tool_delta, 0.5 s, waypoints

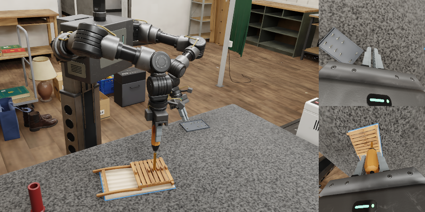R 19 598 954, 0 100 0, 30 0 -95, 31. L 173 737 1357, 40 84 -35, -64 -2 -77, 7. Base. Camera 829, 2 44 90, 100 -5 0

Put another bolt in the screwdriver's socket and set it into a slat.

R489521519499500500469 L495463508539483431502
